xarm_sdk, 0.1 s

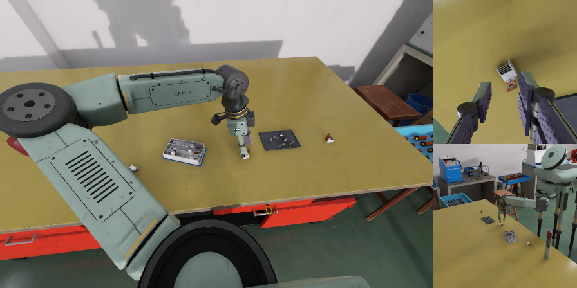R 598 -147 73, -7 -25 -97, 96 -29 1, 31. Base. Camera 232 -8 540, 63 -7 -77, -11 -99 0
arm.set_servo_cartesian([597.7, -147.3, 73.0, 179.6, 15.0, 73.2])
arm.set_gripper_position(218)
base.move(0.0, 0.0, 0.0)

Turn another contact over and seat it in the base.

arm.set_servo_cartesian([595.9, -145.1, 73.0, 179.6, 15.0, 91.7])
base.move(0.0, 0.2, 0.0)
